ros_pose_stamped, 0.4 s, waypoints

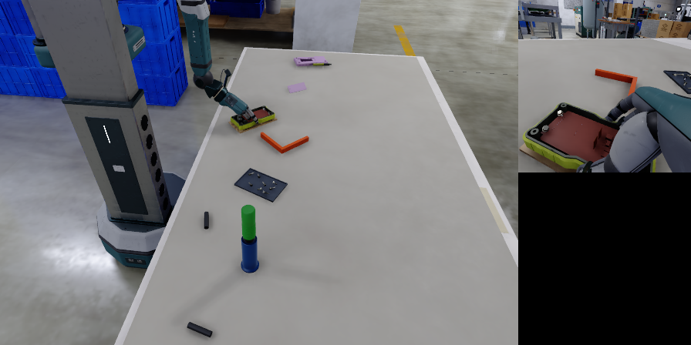R 13 -532 787, 40 -43 -81, -73 -69 0, 43, tips 16 8 125, 15 86 125, 6 46 62. Base. Camera -1183 -720 1551, 74 10 -66, 13 -99 0
pose: {position: {x: 0.0128, y: -0.5318, z: 0.7875}, orientation: {x: 0.874, y: -0.376, z: 0.282, w: 0.123}}
gripper: {position: 0.0430}
thumb: {thumb_x: 0.0164, thumb_y: 0.0079, thumb_z: 0.1246}
index: {index_x: 0.0147, index_y: 0.0862, index_z: 0.1253}
middle: {middle_x: 0.0061, middle_y: 0.0455, middle_z: 0.0624}
base: {forward: 0.0000, left: 0.0000, turn_left: 0.000}

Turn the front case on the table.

pose: {position: {x: 0.0168, y: -0.5344, z: 0.7890}, orientation: {x: 0.916, y: -0.327, z: 0.220, w: 0.078}}
gripper: {position: 0.0285}
thumb: {thumb_x: 0.0164, thumb_y: 0.0242, thumb_z: 0.1230}
index: {index_x: 0.0167, index_y: 0.0700, index_z: 0.1244}
middle: {middle_x: 0.0061, middle_y: 0.0455, middle_z: 0.0622}
